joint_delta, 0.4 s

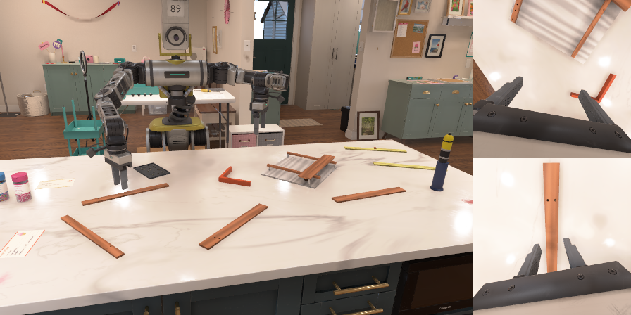R joints 73 17 -70 33 -111 84 71, 610 -243 48, 0 1 -100, -84 -54 0, 45. L joints 71 70 -65 111 -94 98 -81, 400 330 172, 0 0 -100, 86 -50 0, 110. Torso joints 379. Base. Camera 1789 -96 559, -92 21 -34, 22 98 2

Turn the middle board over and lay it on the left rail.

R486471501437492464596500
